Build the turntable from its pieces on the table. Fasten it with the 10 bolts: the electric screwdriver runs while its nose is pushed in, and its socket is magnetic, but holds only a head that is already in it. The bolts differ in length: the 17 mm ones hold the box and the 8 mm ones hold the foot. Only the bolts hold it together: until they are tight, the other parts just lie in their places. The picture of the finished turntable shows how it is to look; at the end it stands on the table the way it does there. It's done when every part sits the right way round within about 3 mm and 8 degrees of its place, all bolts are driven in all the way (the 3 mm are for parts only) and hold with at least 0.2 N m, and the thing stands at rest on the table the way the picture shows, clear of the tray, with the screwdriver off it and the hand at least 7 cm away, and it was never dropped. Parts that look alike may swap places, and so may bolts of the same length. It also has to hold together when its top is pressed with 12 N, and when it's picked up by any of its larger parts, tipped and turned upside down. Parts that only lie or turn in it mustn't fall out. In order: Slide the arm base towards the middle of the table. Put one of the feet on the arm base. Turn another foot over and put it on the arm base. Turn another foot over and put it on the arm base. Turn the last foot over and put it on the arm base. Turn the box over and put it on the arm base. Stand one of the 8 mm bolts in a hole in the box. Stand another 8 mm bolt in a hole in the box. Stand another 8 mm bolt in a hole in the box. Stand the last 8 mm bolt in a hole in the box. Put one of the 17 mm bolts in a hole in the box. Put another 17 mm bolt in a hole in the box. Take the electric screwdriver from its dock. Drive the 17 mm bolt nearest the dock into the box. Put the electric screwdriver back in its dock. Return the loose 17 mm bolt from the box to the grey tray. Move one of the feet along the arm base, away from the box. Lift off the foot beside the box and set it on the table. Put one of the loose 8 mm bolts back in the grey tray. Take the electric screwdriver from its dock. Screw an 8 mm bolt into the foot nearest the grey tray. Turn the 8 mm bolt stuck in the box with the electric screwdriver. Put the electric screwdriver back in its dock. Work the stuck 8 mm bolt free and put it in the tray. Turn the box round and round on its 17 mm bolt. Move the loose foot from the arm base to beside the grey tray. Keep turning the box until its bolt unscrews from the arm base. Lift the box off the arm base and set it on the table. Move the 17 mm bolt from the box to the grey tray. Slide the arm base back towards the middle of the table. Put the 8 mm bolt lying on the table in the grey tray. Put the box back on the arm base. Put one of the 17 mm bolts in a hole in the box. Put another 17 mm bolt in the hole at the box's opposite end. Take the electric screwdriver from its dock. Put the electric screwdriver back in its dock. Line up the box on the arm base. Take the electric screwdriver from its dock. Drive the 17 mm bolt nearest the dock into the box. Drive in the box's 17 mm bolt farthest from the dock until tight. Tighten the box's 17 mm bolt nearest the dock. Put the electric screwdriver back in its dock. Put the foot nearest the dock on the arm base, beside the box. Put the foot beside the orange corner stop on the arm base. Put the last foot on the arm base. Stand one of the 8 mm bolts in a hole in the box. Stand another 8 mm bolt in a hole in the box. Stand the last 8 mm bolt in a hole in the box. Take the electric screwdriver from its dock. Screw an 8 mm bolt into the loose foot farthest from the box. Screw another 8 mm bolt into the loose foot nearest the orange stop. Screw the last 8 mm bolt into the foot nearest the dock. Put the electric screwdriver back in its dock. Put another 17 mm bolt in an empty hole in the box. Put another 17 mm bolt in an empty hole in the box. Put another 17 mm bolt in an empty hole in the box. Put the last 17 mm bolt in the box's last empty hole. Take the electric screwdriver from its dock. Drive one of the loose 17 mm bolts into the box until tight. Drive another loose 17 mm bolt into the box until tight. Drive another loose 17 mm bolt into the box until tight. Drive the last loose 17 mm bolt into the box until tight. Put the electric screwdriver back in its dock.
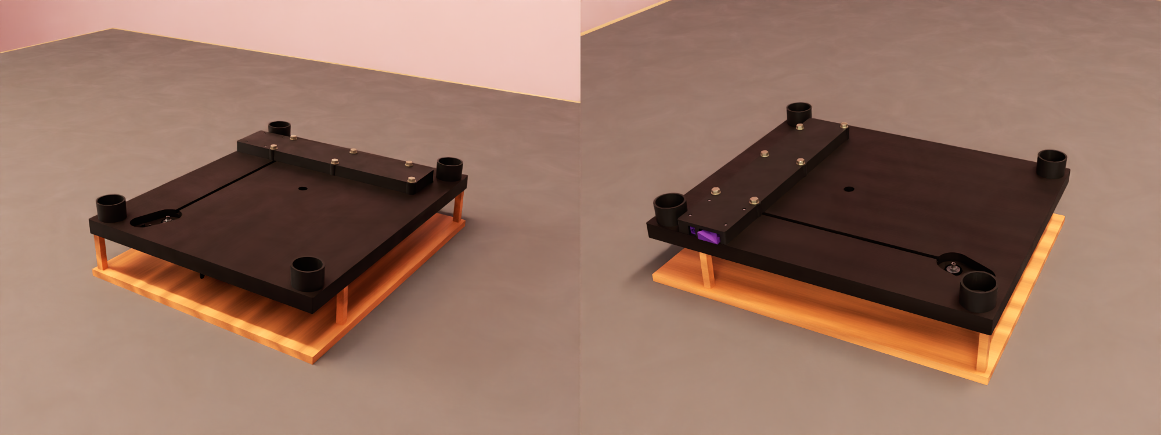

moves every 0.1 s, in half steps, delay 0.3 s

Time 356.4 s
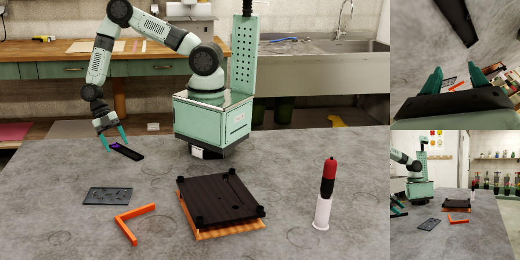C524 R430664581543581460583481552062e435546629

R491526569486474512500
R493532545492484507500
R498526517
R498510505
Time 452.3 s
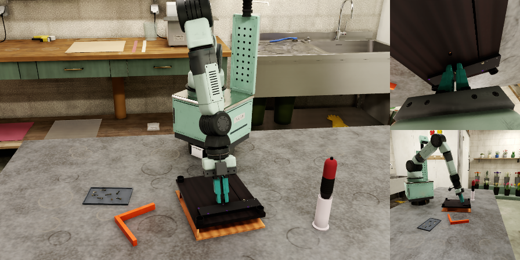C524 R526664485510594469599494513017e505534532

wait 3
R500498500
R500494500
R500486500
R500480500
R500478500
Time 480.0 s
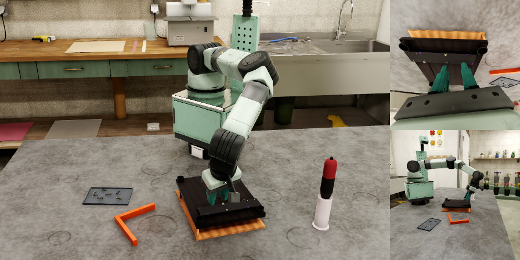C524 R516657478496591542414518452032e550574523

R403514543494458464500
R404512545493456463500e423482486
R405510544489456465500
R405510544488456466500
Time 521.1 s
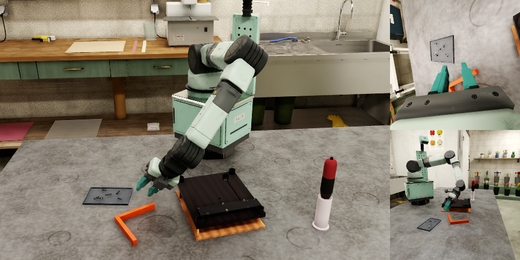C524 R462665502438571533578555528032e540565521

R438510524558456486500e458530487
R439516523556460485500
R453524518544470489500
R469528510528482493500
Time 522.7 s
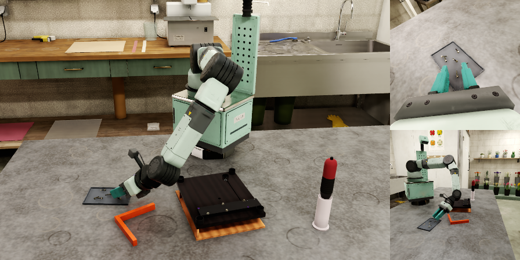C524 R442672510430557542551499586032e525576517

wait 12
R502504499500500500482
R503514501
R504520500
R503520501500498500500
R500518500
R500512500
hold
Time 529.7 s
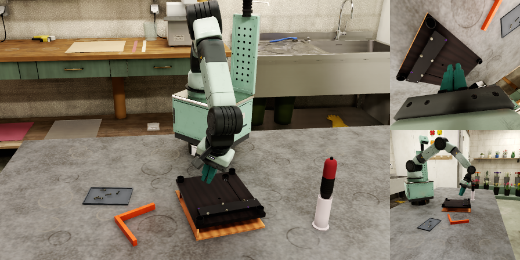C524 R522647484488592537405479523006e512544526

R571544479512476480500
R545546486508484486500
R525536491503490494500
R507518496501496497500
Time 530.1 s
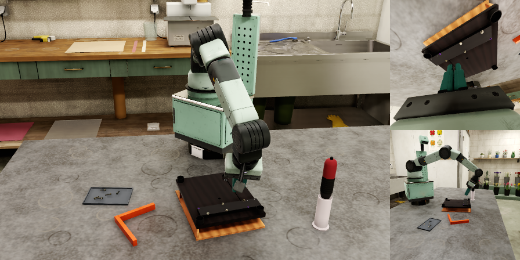C524 R541653478496589546400498496006e518562519

hold
hold
hold
hold
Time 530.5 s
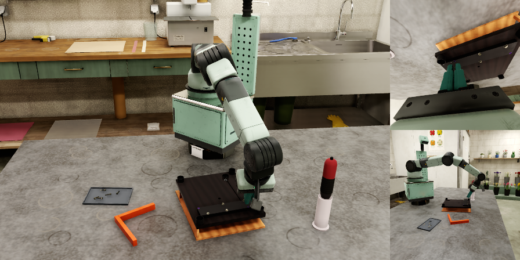C524 R544658477497588547400502492006e520569518

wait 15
R501506497
R501514497501498502500
R502520499502496503500
R502518499
R502514499
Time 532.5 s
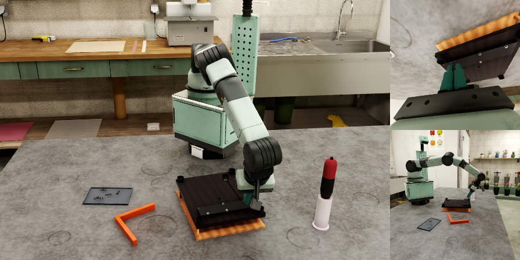C524 R544658477497588547400501492006e521570517

R500510500
hold
hold
hold
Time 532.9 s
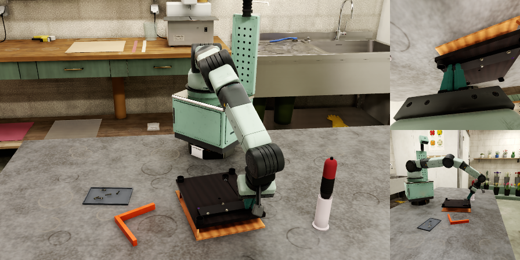C524 R545662477495588548400500490006e522573517

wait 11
R500502500
R500504500
R500504500
R500504500
R500504500
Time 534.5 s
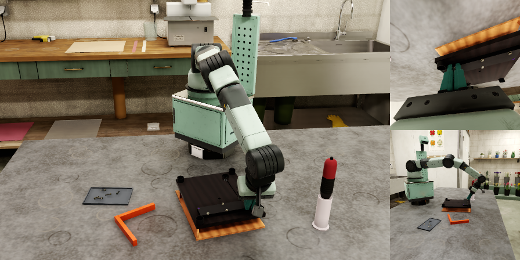C524 R545662477495588548400500490006e522574517

hold
hold
hold
hold
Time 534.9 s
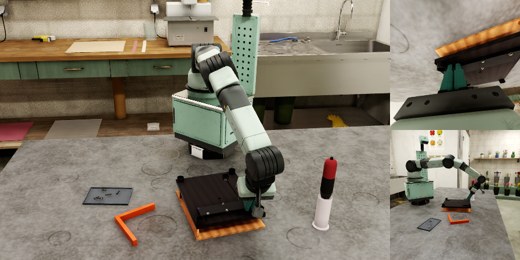C524 R545663477495588548400500490006e522574517

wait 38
R500502500
R501504502499500503500
R501506502
R501506502499500503500
R501504502499500503500
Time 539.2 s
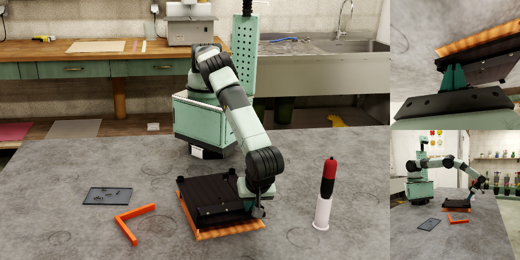C524 R545663477495588548400499490006e522574517

R503504501
hold
R500502500500500500514
R500500500500500500505
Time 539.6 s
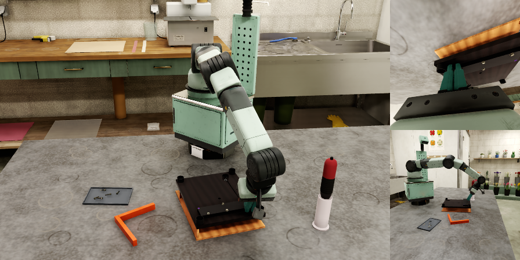C524 R545664477493588547400498490006e523574517

hold
hold
hold
R500498500
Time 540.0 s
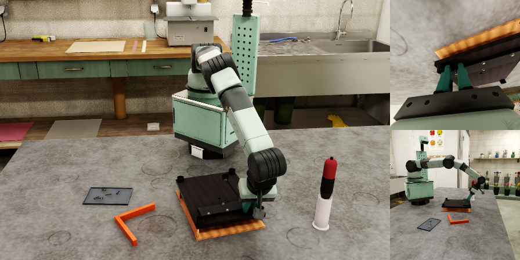C524 R545665477493588547401497490011e523575517

R500494500
R500488500
R500482500
R500478500
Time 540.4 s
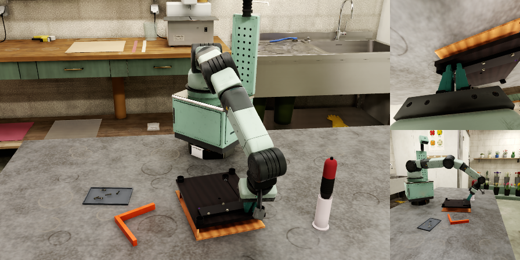C524 R545664477493588547401497490011e523574517

R500476500
R488472502498502501500
R470468508496508505521
R441478513490516510500
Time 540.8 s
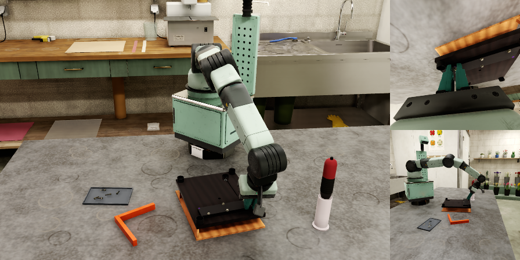C524 R545661477493588547401498490011e523571517

R414496519484524516500e460426518
R395508522481532522500
R388510526476538527500
R391512527475542528500
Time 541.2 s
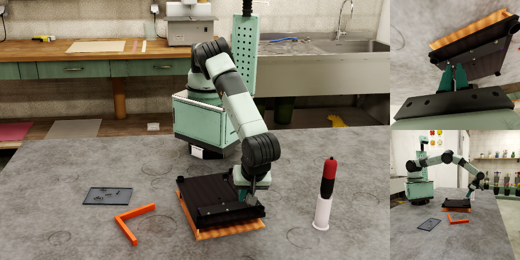C524 R537656479492590543400492498011e516559520

R389510528472544532500
R388510529471548535500
R388510529470550536500
R384510531467554539500
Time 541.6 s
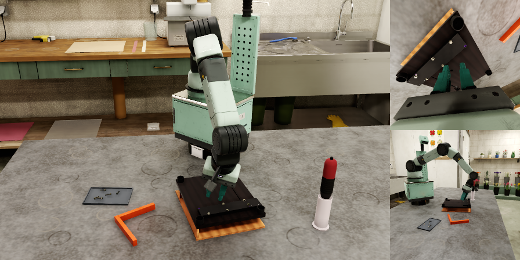C524 R514658485485594531407476528032e510545525

R387508532467554539500e543486508
R391508531468552541500
R391510531469554543500
R391512531469552543500
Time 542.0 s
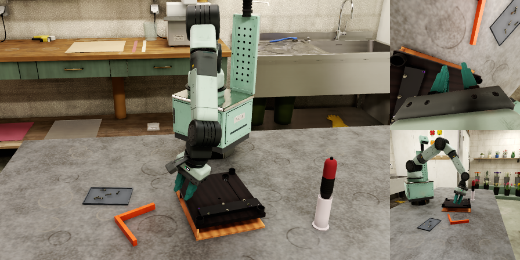C524 R487661492466593517438465570032e514539528

R391512531471550542500
R394512532472546541500
R392512533473544542500
R394514532475542542500
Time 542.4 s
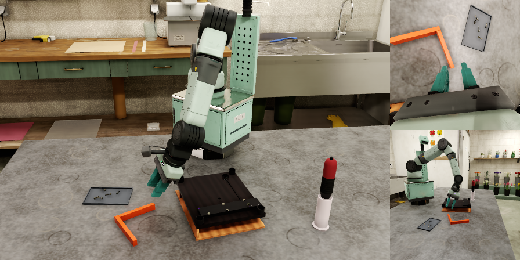C524 R468663498448584514474469591032e525546525

R398514530478538538500
R399516529482532533500
R406516528484526529500e490590483
R425522522489518522500
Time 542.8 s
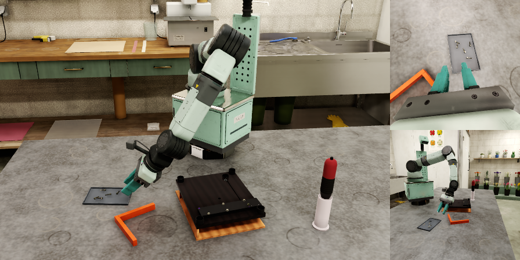C524 R445665504431570519511485598032e530563520

R452528513493510513500
R474526508497506506500
hold
hold
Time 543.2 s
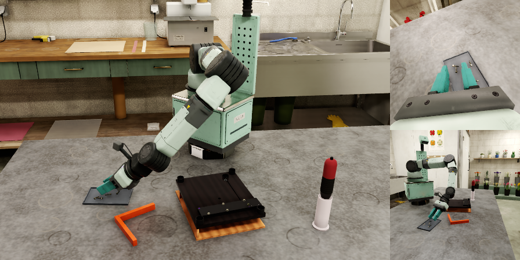C524 R428669509423558525529498596032e527579517

hold
hold
hold
hold
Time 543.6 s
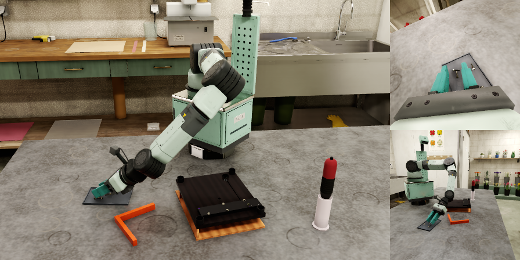C524 R426671510422557526531500595032e526581517

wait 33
R500502500500498500482
R500512500500494500500
R503520501500492500500
R503522501500494500500
R502518499
R500514500
R500508500
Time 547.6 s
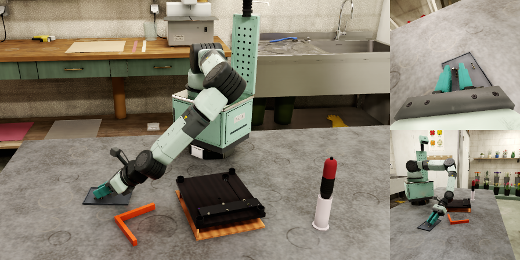C524 R426674510421557523527499596014e528584517

R500504500
R500504500500500500486
hold
hold
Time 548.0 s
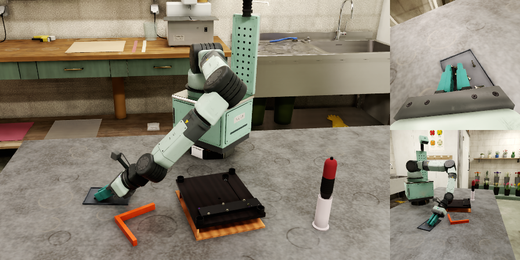C524 R426676510421557522527500596014e528586517

hold
hold
hold
hold
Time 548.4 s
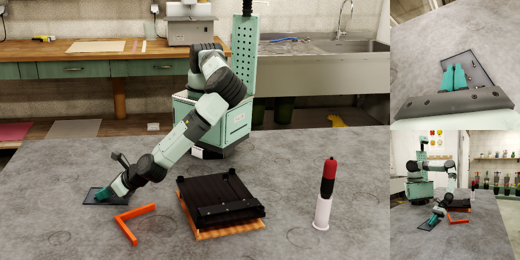C524 R426676510421557522527500596006e528586517

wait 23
R501498502
R503488501
R510472497495500498500
R522460490489500497500
R547462482476502495500
R574470472462504489500
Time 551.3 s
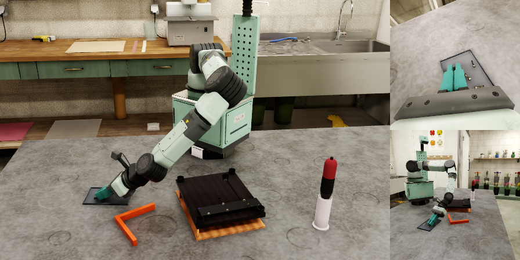C524 R427675510421557522527500596006e529583517

R590478468452506484500
R596480467444508479500
R594482468443512472500
R593482466441514464500
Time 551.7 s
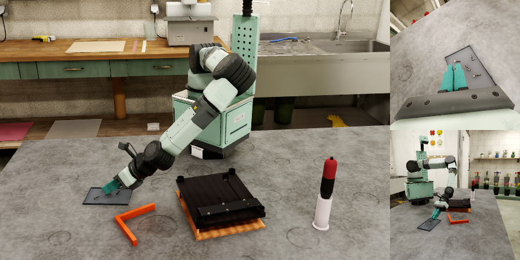C524 R438668506424565510529518594006e539571520

R592482467442516459500
R590484468447518454500
R589484466453520449500
R591482465457522444500
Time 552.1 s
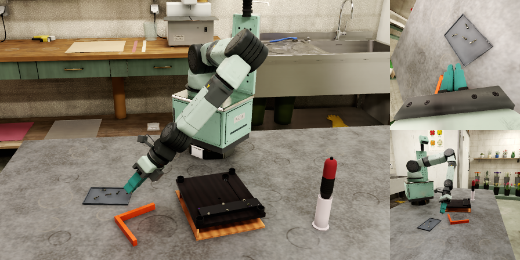C524 R460664498442580483546549574006e541553526

R590482463464524440500
R591482462472522438500
R593480461480522440500
R591482462486520443500
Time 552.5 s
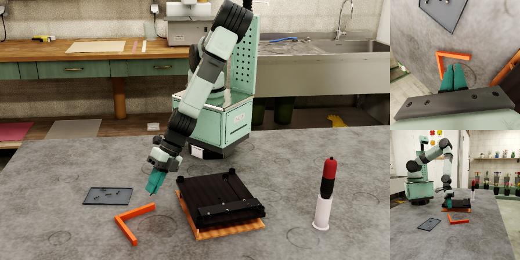C524 R476661492466587466570548552006e523534532

R589484462490516450500
R583486465494514457500
R568498473498510469500
R543514483501506481500
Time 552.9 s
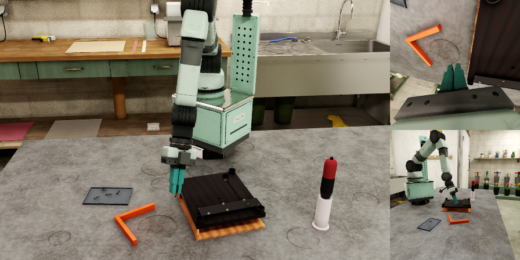C524 R495657485496590457592521534006e501527538

R522518490501502490500
R507510496
hold
hold
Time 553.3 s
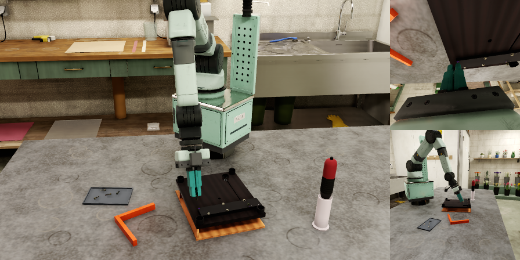C524 R507658480510589456596503528006e495530537

hold
hold
hold
hold
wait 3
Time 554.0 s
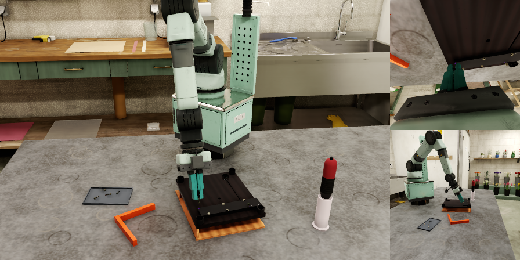C524 R507658479511589456596502528006e494531537

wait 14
R502508499499502503500
R503516498498502505500
R505518497498502505500
R501514497
R499510498
R500506500
hold
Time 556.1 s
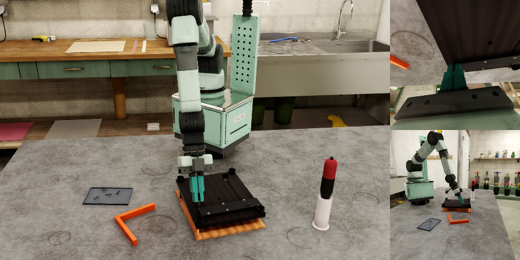C524 R508661479507589455596505526006e499533534

R500502500
hold
R500500500
hold
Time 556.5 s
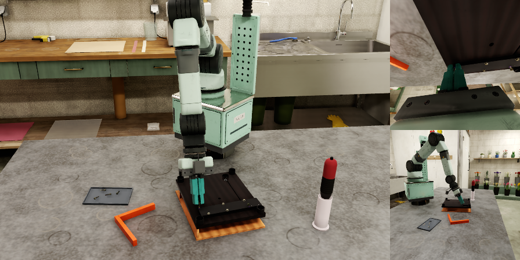C524 R508662479507589455596505526006e499533534

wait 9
R500502500
hold
R500504500
hold
hold
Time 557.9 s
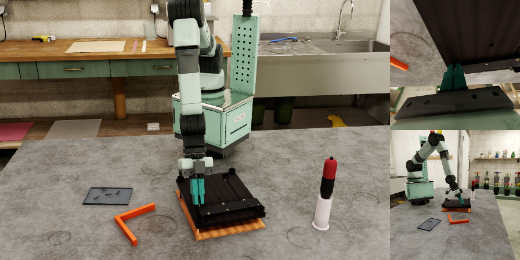C524 R508662479507589455596505526006e499534533

hold
R500502500
hold
hold
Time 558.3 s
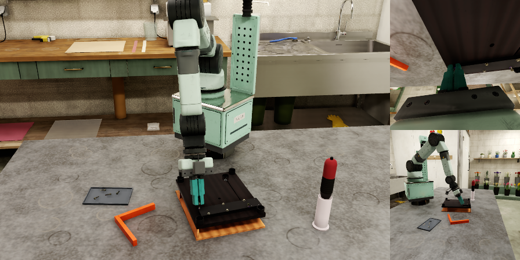C524 R508663479507589455596505526006e499534533

hold
hold
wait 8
R500500500
R502498499502500499500
